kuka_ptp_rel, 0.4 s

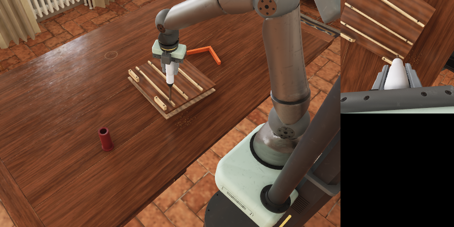R joints -24 16 -13 112 -4 51 73, 487 71 224, 6 -10 -99, -87 -50 0, 34. Torso joints 488. Base. Camera -118 625 963, 47 -43 -77, -68 -74 0

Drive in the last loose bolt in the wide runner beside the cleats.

PTP_REL {A1 0.02, A2 0.34, A3 0.02, A4 0.27, A5 0.06, A6 -0.59, A7 0.02}
GRIP(24.4)
